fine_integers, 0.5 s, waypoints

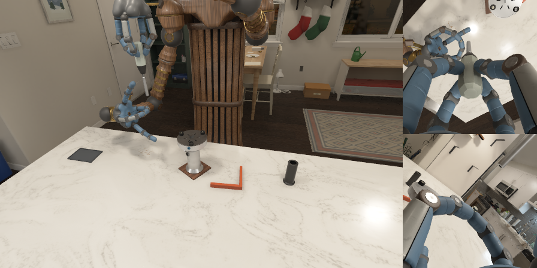R 615 -227 1031, 34 91 23, 94 -34 0, 0, tips 0 -7 162, 131 0 169, 0 8 162, -131 0 168. L 622 -196 1289, 1 0 -100, 0 100 0, 27, tips 0 22 178, 22 -3 177, -4 -24 178, -24 3 178. Base. Camera 1384 189 1434, -83 -18 -53, -19 98 -5
61473,-22729,103068,-12558,-8740,-15907,0,0,-693,16243,13118,-28,16884,0,824,16250,-13100,4,16847,62174,-19565,128905,-7,31337,51,2713,0,2232,17845,2214,-254,17656,-392,-2441,17788,-2411,252,17789,0,0,0

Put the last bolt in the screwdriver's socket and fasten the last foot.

62037,-21061,102932,-12589,-8743,-15924,5,0,-505,16085,13145,-20,16867,1,667,16140,-13134,3,16814,62124,-19585,129020,-3,31335,50,1204,0,-86,16514,-671,-75,15836,-236,848,15781,812,199,15772,6,8,2
